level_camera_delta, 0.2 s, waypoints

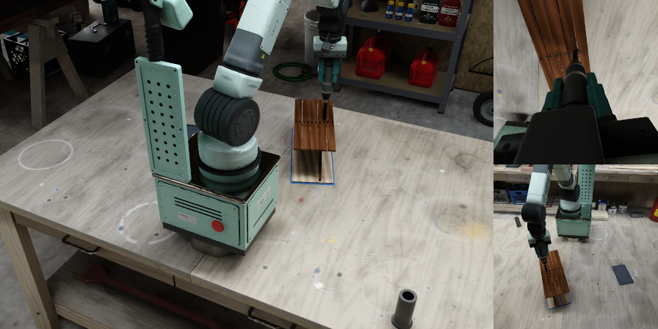R 239 718 1458, 1 100 0, 100 -1 -8, 31. Camera 1003, -1 58 81, 100 1 0

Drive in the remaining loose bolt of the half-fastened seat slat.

R500504496500500502469
